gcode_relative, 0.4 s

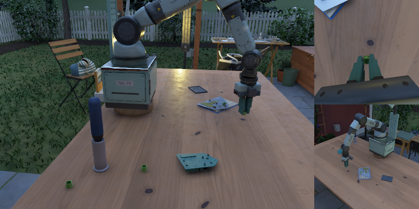R 507 -85 819, 0 0 -100, 96 28 0, 16. Camera 261 -1102 1241, -12 92 -38, 99 13 0

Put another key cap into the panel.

G91 G1 X-51.2 Y71.8 Z4.4 A-0.1 B0.3 C-21.7 S8.2
